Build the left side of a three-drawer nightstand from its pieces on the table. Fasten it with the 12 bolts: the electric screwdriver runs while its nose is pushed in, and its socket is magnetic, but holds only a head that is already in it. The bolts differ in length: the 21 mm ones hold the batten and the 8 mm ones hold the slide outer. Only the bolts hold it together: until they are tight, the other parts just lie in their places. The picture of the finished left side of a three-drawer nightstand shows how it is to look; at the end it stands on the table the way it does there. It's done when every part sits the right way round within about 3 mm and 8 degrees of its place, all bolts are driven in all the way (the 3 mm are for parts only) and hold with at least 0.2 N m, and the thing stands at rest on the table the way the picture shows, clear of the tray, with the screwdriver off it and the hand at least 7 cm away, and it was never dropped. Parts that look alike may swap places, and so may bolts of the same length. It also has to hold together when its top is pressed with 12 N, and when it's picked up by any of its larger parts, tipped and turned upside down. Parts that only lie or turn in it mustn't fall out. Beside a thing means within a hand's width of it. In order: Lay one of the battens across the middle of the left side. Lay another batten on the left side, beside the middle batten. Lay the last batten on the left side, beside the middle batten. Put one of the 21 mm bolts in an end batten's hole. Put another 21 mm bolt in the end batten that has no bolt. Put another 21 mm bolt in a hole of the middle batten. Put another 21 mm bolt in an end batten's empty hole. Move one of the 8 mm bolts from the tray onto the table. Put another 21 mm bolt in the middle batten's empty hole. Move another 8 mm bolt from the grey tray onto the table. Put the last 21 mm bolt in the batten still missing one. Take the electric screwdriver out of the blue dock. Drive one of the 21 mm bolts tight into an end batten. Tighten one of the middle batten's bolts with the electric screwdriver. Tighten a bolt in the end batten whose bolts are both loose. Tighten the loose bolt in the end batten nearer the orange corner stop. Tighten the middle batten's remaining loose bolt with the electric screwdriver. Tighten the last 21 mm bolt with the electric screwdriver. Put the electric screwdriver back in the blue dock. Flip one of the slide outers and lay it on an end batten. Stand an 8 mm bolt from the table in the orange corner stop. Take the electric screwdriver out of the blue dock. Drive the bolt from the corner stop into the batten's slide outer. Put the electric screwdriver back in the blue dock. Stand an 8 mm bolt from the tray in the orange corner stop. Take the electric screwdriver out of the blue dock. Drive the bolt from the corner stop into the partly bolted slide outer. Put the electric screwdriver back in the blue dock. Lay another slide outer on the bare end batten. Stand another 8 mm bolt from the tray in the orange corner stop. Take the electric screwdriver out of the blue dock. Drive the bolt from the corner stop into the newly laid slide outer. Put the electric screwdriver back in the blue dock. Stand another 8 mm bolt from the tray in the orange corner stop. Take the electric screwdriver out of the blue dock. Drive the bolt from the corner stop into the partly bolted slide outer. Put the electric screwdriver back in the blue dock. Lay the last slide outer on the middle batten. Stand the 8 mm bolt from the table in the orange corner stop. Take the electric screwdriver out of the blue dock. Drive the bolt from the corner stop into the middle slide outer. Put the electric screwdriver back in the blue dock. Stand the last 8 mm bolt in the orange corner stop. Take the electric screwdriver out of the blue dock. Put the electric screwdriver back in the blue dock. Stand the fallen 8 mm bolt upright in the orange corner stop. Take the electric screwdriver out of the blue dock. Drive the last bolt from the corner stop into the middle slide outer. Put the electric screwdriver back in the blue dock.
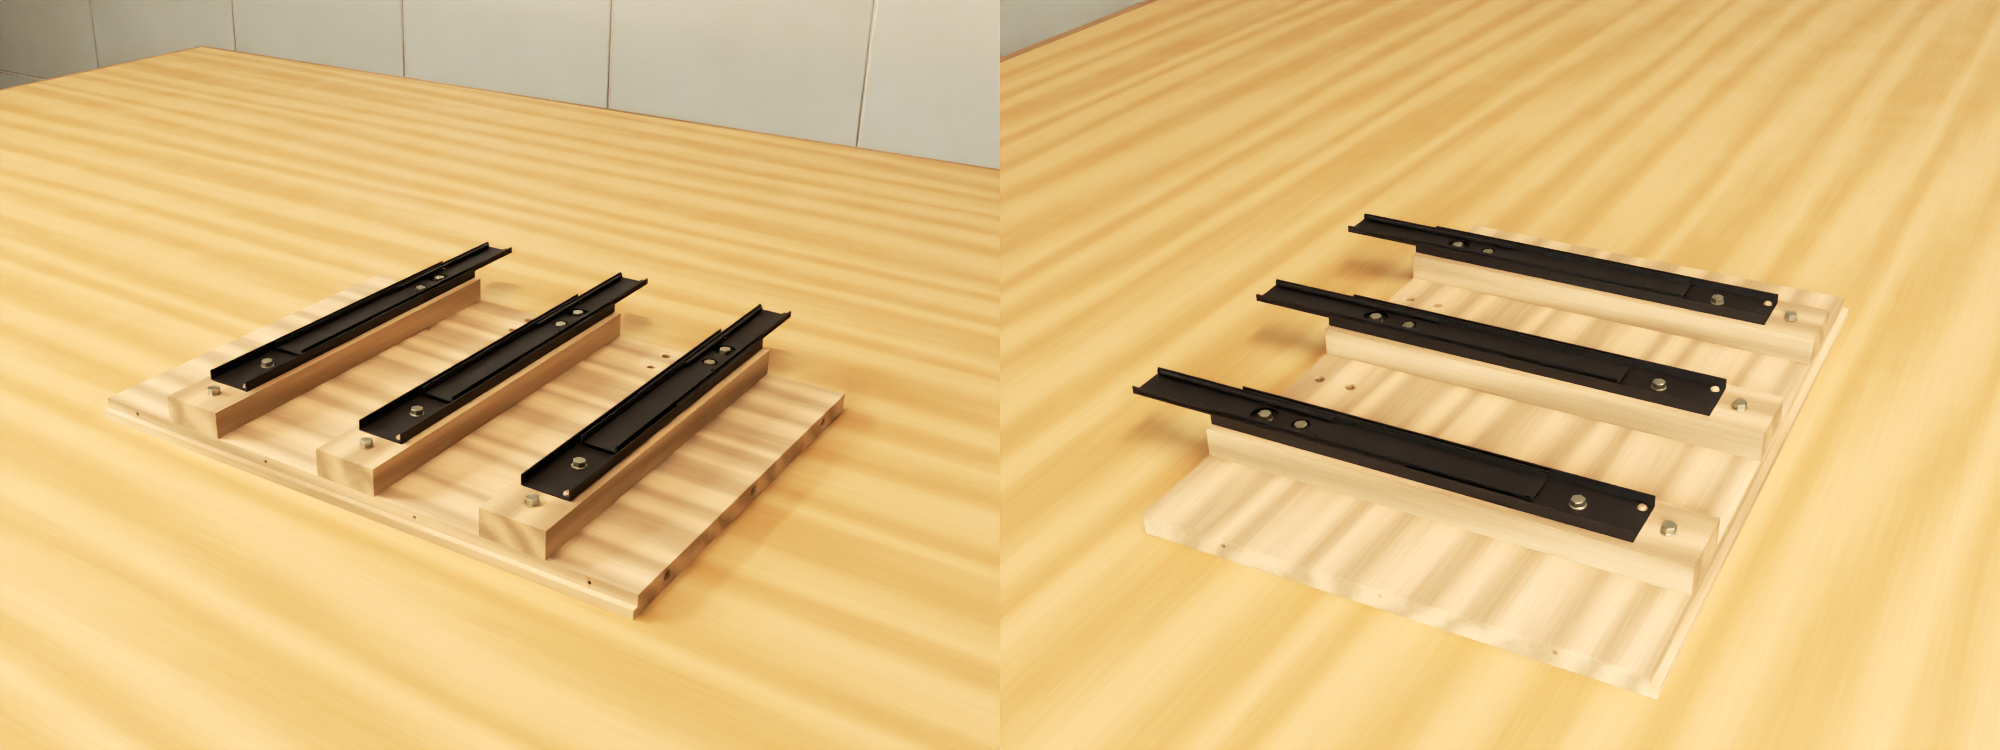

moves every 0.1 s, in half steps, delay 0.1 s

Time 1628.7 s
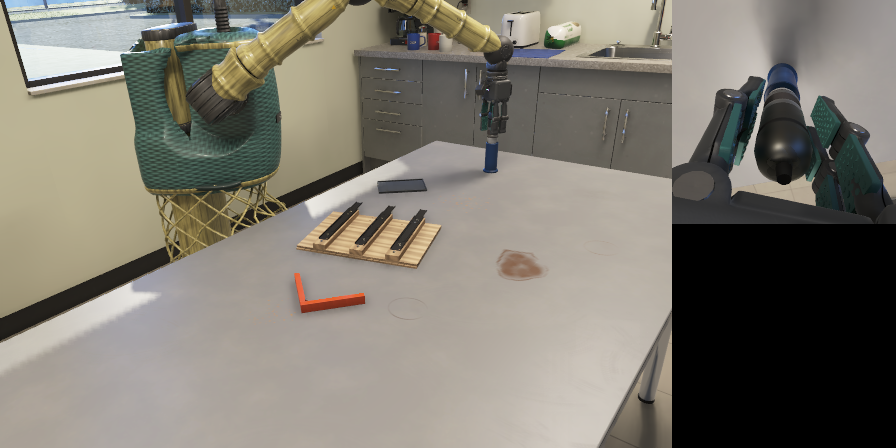C525 R620617664499600499470500595033e515506639

R500500502500500500490
R500500502500500500490
R500500502500500500490
hold
hold
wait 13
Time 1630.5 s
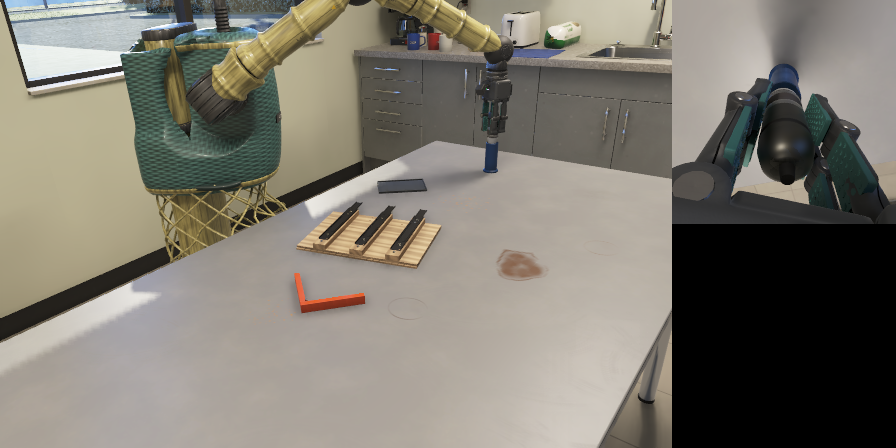C525 R620617664499600499470501595033e515506640

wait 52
R500496502
R500492502
R500484502
R498474500
R498460498
R500450498
R498442498500502500500
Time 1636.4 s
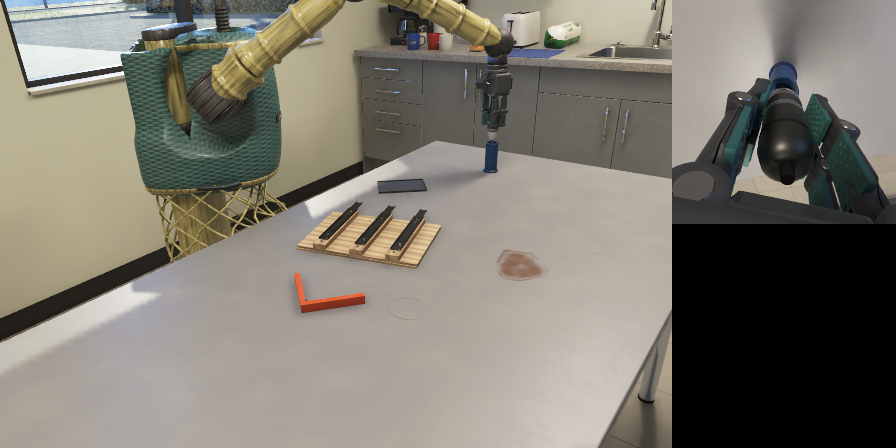C525 R620610664499600499470500595033e514503639

R493436497500504500500
R491434491500510500500
R485438482500518500500
R475444469500526500500
R463450457498534502500
